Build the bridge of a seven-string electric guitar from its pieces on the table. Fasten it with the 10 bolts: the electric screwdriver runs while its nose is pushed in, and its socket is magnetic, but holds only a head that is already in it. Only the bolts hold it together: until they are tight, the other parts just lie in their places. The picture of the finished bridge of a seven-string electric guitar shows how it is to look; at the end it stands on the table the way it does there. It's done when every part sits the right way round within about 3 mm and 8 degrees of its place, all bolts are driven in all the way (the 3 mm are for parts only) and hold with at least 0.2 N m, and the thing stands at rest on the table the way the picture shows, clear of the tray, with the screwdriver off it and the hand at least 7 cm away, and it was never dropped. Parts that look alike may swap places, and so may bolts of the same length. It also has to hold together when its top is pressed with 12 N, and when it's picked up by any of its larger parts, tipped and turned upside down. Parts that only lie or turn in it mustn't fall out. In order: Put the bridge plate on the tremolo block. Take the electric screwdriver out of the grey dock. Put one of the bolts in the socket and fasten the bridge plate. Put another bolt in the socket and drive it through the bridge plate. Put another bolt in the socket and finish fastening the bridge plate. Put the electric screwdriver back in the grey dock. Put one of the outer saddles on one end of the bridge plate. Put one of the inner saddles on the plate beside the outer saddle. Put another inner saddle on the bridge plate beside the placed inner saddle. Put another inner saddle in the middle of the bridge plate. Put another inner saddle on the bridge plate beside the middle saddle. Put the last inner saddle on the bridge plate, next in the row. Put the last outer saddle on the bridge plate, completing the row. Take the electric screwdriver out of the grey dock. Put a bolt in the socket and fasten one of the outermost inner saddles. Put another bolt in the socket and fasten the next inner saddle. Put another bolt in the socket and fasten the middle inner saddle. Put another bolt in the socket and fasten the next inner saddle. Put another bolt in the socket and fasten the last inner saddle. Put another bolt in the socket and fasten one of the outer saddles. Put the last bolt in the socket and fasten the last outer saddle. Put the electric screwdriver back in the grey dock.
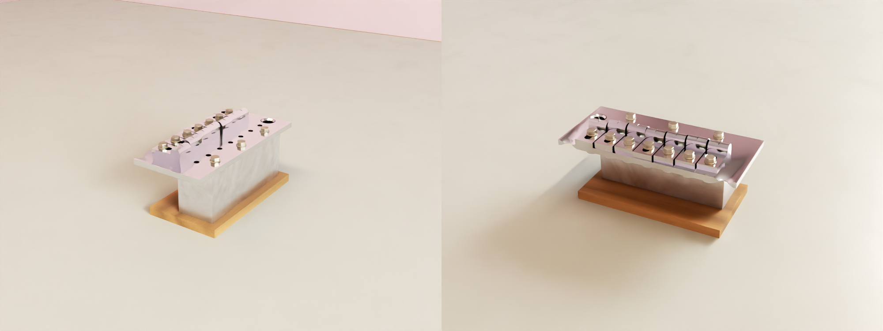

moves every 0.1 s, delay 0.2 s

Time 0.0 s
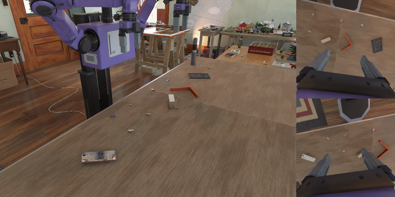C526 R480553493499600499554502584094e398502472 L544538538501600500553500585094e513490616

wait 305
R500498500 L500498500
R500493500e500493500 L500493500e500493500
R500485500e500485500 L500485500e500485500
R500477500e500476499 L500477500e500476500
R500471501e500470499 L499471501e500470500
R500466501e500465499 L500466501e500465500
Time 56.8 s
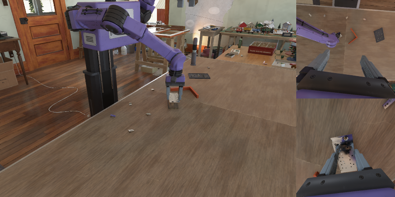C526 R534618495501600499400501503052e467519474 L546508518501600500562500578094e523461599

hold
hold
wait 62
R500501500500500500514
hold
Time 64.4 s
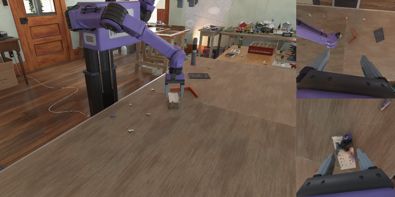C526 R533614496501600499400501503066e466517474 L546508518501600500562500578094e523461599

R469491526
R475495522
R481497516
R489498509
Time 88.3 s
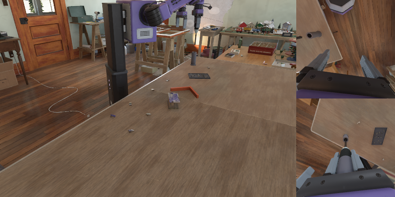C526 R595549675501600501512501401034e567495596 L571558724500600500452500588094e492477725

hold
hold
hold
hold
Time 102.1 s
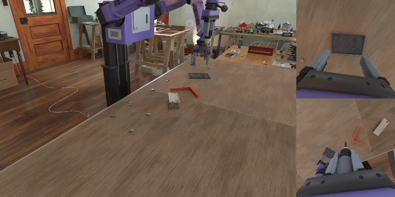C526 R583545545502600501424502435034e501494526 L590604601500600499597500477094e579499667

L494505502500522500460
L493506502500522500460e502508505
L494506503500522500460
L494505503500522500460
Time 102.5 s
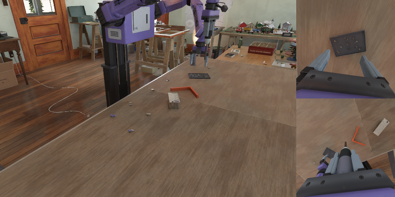C526 R583545545502600501424502435034e501494526 L588606602499600499587500451061e579501668

L494505503500522500473
L494505502500522500500
L494505502500522500500
L495505502500523500500e501508505
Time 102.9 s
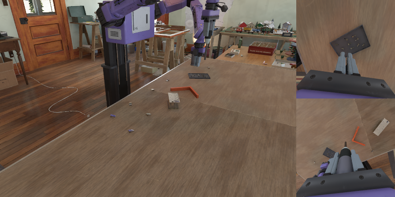C526 R583545545502600501424502435034e501494526 L586608603499600500570500428009e580503669

L495506503500523500500
L495506503500522500500
L495505502499522500500
L494505501499522500500
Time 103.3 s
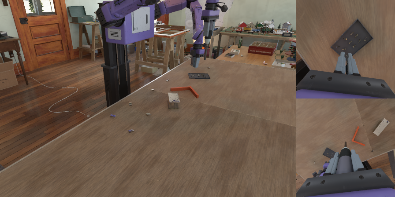C526 R583545545502600501424502435034e501494526 L584611603499600500546500411009e580506671

L494505502500522500500
L494506502500522500500
L495506502500522500500e501508503
L496506502500522499500
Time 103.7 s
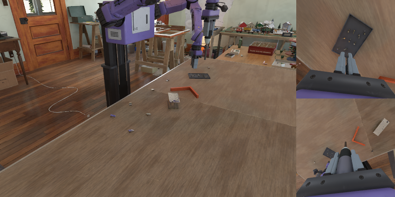C526 R583545545502600501424502435034e501494526 L581613604499600500520500402009e580507671

L496506503500522500500
L496506502500522500500
L496507502500522500500
L497507501500522500500
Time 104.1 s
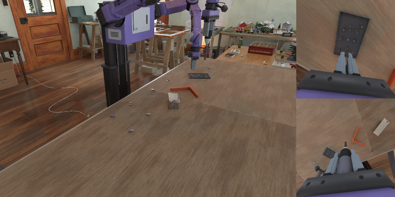C526 R583545545502600501424502435034e501494526 L580615605499600500492500400009e581510672

L498508501500521500500
L500510500499516500500e502509500
L500512500499509500500
L500510501
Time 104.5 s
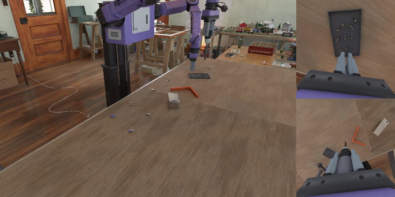C526 R583545545502600501424502435034e501494526 L579617606499600501468500405009e581511671

L499505500500501500500
hold
hold
hold
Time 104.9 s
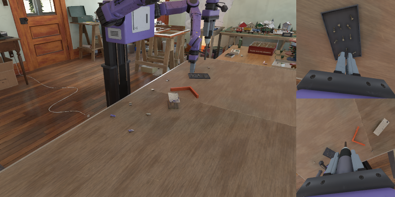C526 R583545545502600501424502435034e501494526 L579621606499600500460499408009e582514671

hold
L500500501
hold
hold
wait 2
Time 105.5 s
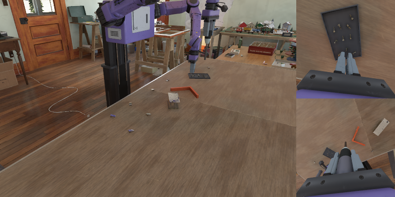C526 R583545545502600501424502435034e501493526 L579621606499600500460500408009e582514671

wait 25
L500501500
L500503500
L499505500
L499505500
L500506500500501500500
L500506500
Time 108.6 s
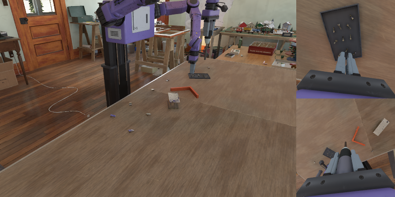C526 R583545545502600501424502435034e501493526 L579622606499600500460500408009e582514670

L499506500
L499505501
L499505501
L499504501
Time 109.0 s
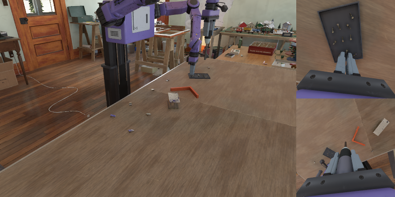C526 R583545545502600501424502435034e501493526 L579624606498600500459500409009e582515669

L499504500
L500503500
L500503500
L500503500
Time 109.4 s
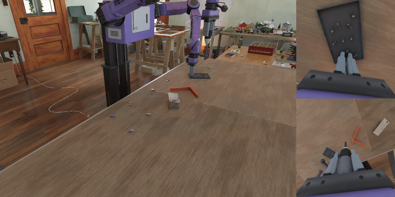C526 R583545545502600501424502435034e501493526 L578626606499600500459500409009e582516668

L500503500
L500503500
hold
L500500500
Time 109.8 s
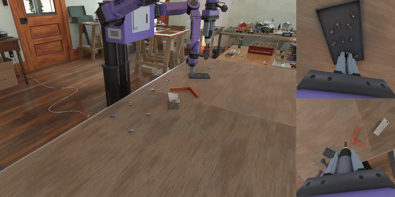C526 R583545545502600501424502435034e501493526 L579627606499600500459500409009e582517668

hold
hold
hold
hold
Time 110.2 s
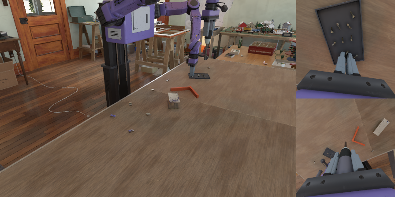C526 R583545545502600501424502435034e501494526 L579627606499600500459500409009e582517668

hold
L499500500500500500491
hold
hold
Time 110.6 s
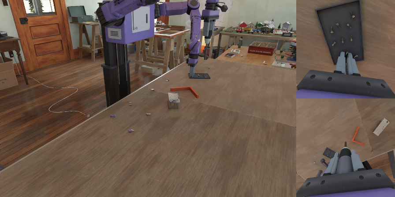C526 R583545545502600501424502435034e501493526 L579627606499600500459500409002e582517668

hold
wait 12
R498499499 L500498500
R492500495500498500500 L499491501500497501500
R483502489500497500500 L498484500501493503500
